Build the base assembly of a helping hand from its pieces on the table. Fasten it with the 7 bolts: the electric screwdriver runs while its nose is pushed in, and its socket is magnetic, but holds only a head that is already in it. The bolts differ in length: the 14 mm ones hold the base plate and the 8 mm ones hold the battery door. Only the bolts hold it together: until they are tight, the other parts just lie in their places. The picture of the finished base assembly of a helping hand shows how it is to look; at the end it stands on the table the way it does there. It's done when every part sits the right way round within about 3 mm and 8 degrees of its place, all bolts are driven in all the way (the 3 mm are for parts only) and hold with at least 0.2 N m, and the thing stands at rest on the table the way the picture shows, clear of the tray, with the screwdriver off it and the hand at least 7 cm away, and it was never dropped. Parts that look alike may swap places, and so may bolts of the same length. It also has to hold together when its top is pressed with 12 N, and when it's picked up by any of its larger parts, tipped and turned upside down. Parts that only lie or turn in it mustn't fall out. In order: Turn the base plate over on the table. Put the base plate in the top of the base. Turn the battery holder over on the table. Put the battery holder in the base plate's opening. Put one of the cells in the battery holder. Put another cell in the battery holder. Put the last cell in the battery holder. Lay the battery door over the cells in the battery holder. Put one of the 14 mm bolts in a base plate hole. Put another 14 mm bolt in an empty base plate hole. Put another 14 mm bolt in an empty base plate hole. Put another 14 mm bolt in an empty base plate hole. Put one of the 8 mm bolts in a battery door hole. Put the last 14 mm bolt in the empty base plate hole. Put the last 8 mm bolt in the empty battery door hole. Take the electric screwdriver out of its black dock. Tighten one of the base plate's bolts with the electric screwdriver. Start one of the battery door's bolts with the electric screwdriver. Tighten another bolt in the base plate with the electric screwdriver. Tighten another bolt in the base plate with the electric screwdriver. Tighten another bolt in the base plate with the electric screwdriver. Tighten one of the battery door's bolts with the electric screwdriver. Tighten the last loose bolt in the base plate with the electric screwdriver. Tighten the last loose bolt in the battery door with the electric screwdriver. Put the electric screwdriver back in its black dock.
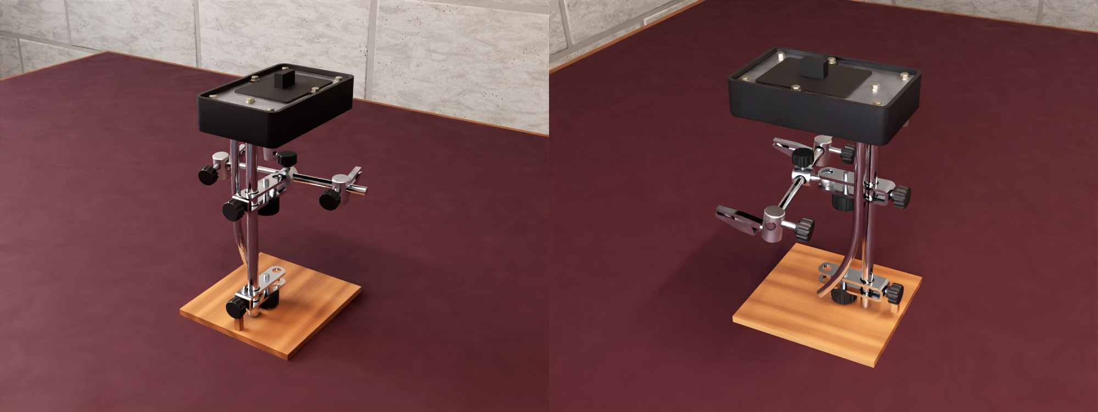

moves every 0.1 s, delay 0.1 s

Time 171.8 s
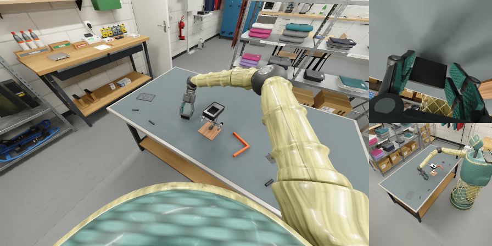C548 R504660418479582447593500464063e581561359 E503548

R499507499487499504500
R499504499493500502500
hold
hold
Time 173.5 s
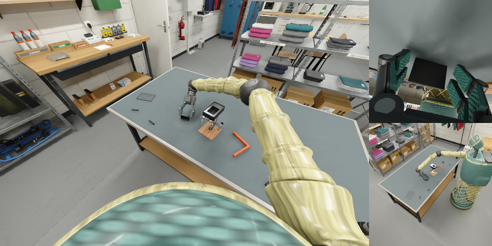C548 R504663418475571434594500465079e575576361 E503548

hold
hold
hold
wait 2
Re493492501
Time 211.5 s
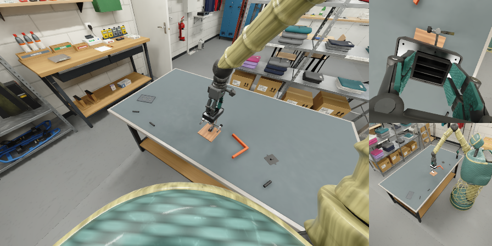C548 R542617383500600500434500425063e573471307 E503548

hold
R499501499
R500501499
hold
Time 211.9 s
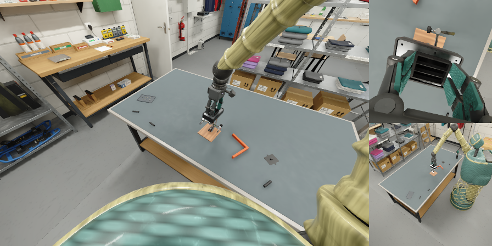C548 R542618383500600500434500425063e573471308 E503548

R500501500
R499501500
R499501500
hold
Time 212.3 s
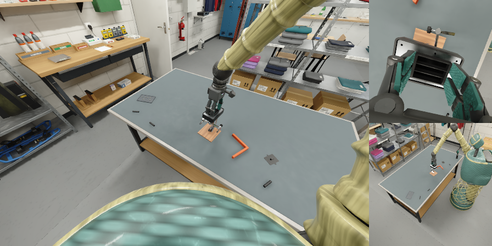C548 R542619383500600500434500425063e572472308 E503548

R500501500
hold
R500501500
hold
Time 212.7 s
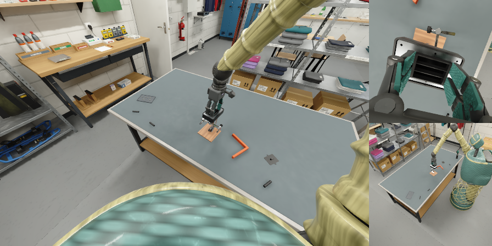C548 R542619383500600500434500425063e572472309 E503548

R500501500
hold
hold
R499500499
hold
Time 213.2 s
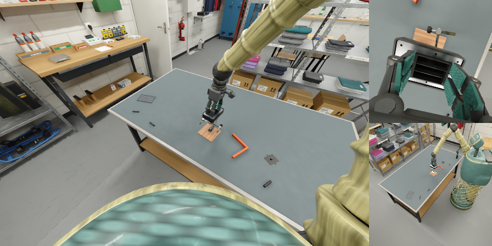C548 R542620383500600500434500425063e572472309 E503548

R500500500
hold
Re492498499
hold
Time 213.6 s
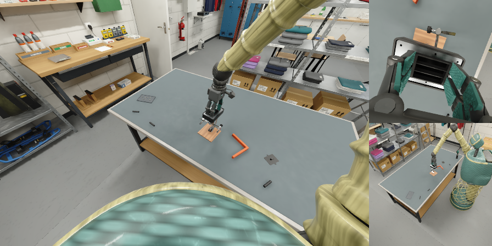C548 R542620383500600500434500425063e572472309 E503548

hold
hold
hold
hold
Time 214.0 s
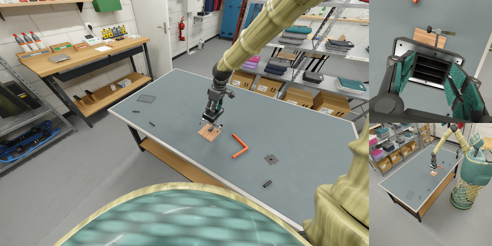C548 R542620383500600500434500425063e570472309 E503548

hold
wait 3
R499501500
R499503500
hold
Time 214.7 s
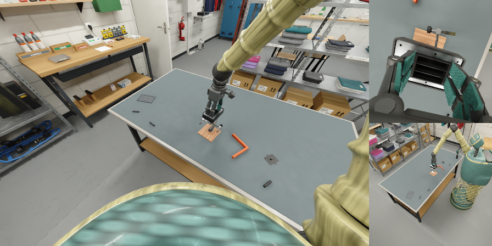C548 R542620383500600500434500425063e570472309 E503548

R500499500
hold
R500499499
R500501499
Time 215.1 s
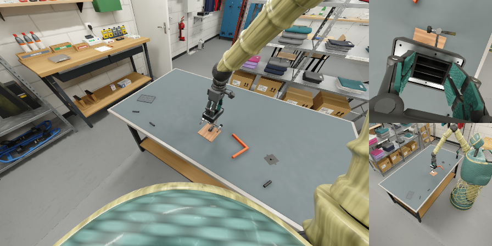C548 R542620383500600500434500425063e570472309 E503548

R500501500
R500499500
hold
hold
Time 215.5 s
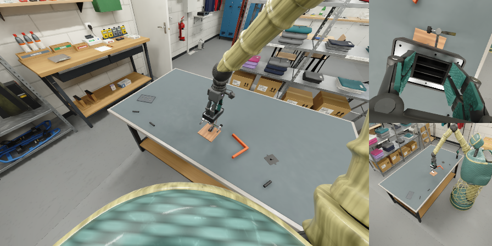C548 R542620383500600500434500425063e570472309 E503548

R499501500
hold
R500499500
hold
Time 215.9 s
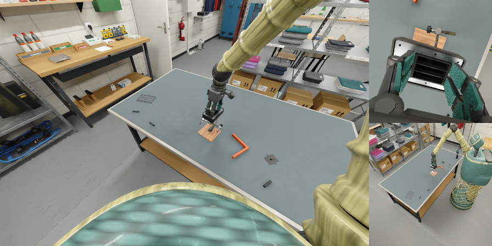C548 R542621383500600500434500425063e570472309 E503548

hold
R500501500
hold
R499499500
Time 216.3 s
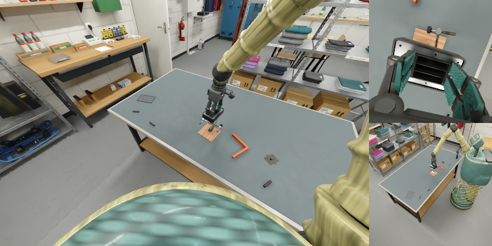C548 R542621383500600500434500425063e570472309 E503548

hold
hold
R500501500
hold
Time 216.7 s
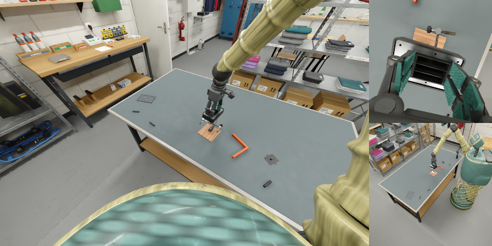C548 R542620383500600500434500425063e570472309 E503548

hold
R500499499
hold
hold
hold
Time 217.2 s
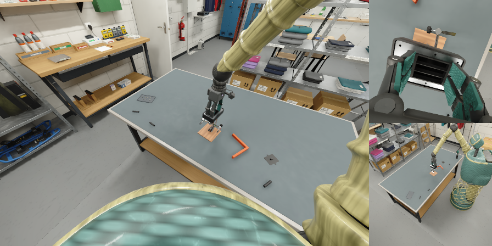C548 R542620383500600500434500425063e570472309 E503548

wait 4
R499500500500500500514
R499500500500500500505
R500500500
hold
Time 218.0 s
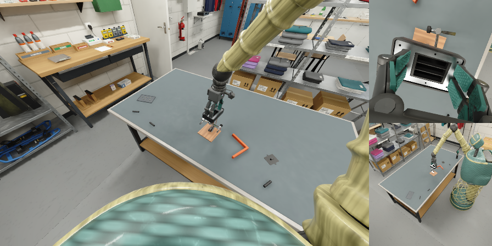C548 R542620383500600500434500425077e570472309 E503548

hold
hold
hold
hold
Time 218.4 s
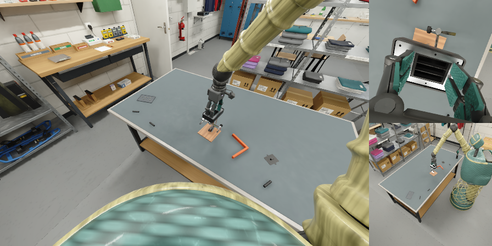C548 R542621383500600500434500425068e570472309 E503548

hold
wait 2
R500498500
R500495500500500500505
R499490500
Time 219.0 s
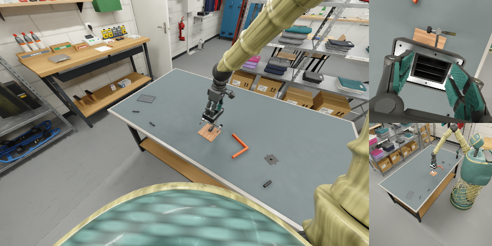C548 R542620383500600500434500425068e570472309 E503548

R499487500500500500525
R500487500
R500490500
R500495500
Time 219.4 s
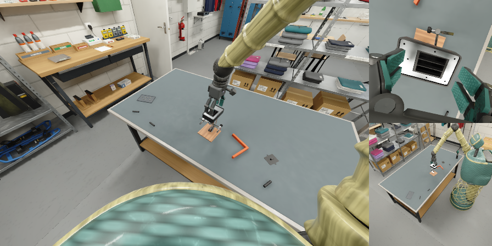C548 R542615383500600500434500425093e571470306 E503548

R499498500
hold
hold
Re494498499
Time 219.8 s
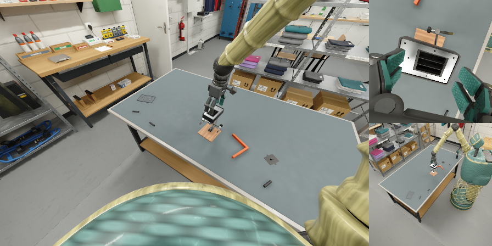C548 R542614383500600500434500425093e571469305 E503548

hold
hold
hold
hold
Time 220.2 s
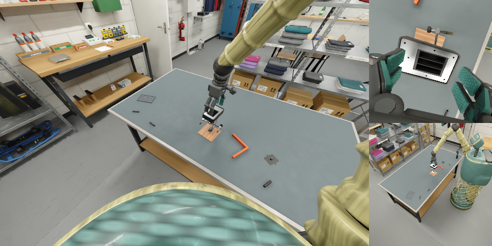C548 R542614383500600500433500425093e570469305 E503548

hold
hold
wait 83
R500495500
R500488501
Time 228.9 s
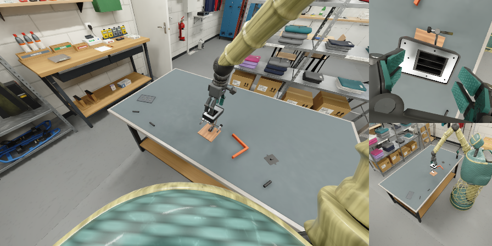C548 R542614383500600500434500425093e570469305 E503548

R500480501501500500500
R500474500
R499475499
R499482499
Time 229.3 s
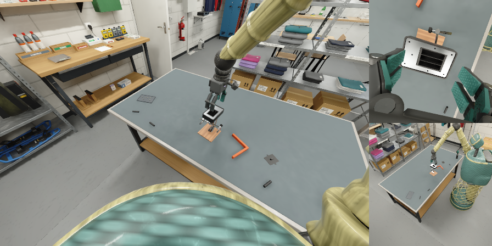C548 R542605383500600501434501425093e571465299 E503548

R500491500
R500497501
hold
hold
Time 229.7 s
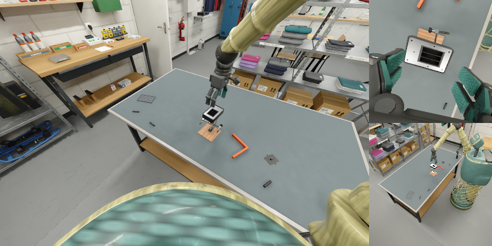C548 R542601383500600501434501425093e571464297 E503548

hold
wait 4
R499500500 B500500503
R494500501500499500500 B500500510
R487500503500498500500 B500500520
